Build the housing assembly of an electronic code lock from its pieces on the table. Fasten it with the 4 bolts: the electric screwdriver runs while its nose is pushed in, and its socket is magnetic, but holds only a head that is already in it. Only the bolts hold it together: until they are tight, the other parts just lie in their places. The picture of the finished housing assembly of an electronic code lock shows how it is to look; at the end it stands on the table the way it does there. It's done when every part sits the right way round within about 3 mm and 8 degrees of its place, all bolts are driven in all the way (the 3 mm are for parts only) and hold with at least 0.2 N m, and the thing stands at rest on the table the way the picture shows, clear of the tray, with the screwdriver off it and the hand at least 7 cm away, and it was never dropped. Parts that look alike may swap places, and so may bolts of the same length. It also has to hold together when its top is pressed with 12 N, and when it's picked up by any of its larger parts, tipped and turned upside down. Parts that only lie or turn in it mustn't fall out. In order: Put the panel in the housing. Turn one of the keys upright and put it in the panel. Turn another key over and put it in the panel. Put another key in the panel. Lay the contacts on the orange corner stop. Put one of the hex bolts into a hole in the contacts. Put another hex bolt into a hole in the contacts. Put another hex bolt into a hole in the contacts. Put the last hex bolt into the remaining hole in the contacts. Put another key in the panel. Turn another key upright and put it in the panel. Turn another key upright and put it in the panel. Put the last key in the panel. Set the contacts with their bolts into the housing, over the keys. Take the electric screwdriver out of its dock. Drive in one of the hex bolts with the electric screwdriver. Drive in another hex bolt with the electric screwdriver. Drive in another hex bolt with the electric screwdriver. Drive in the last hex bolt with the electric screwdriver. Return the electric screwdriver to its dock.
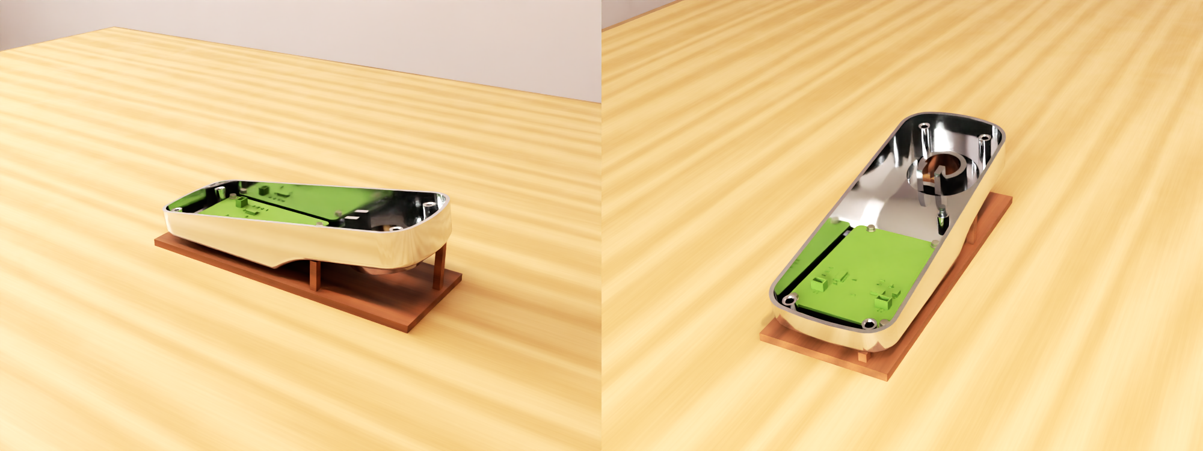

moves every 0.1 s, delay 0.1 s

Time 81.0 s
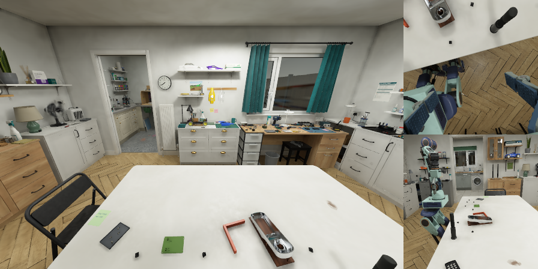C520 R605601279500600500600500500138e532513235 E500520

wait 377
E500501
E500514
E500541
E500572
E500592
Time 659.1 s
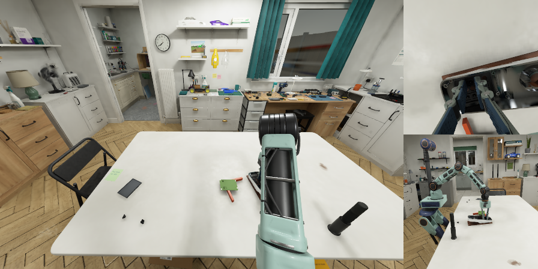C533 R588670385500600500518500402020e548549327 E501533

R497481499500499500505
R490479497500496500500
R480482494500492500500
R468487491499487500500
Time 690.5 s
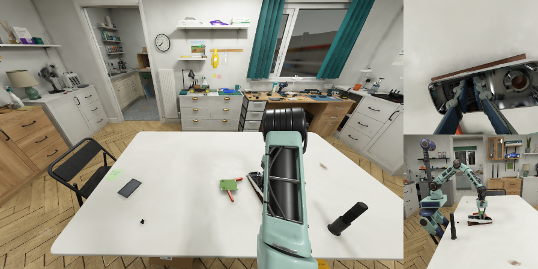C533 R590669377501600500518500402015e548543323 E501533

hold
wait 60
R500501500500500501500
R500503500
R501505500500501501500
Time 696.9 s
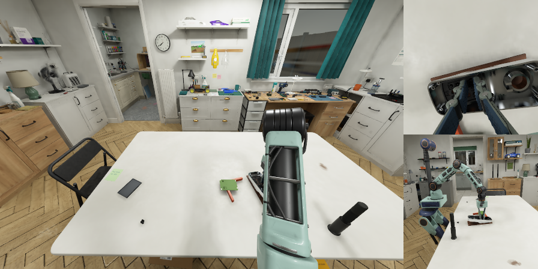C533 R590669378500600500518500402015e548544323 E501533

R501505500
R501503500
R500502500
hold
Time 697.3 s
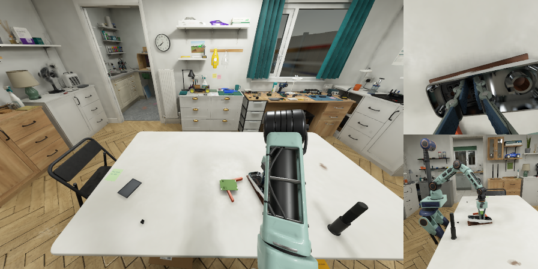C533 R590671377499600500517500401015e549545324 E501533

R500500500500500500515
R500500500500500500505
hold
hold
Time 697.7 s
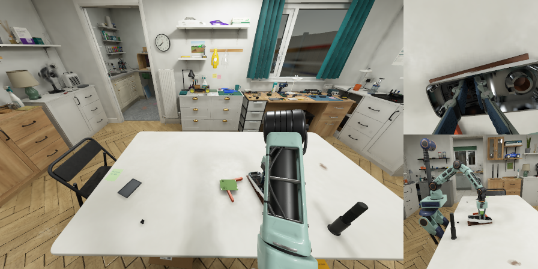C533 R590671378500600500517500401020e549545324 E501533

hold
hold
hold
hold
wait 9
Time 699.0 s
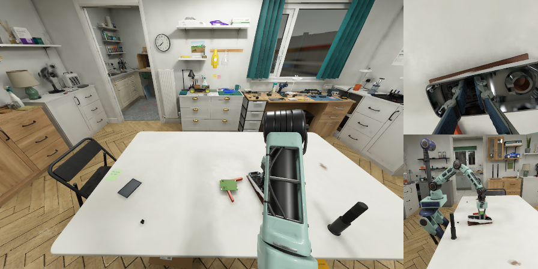C533 R590671378500600500517500401020e549545324 E501533

hold
hold
hold
hold
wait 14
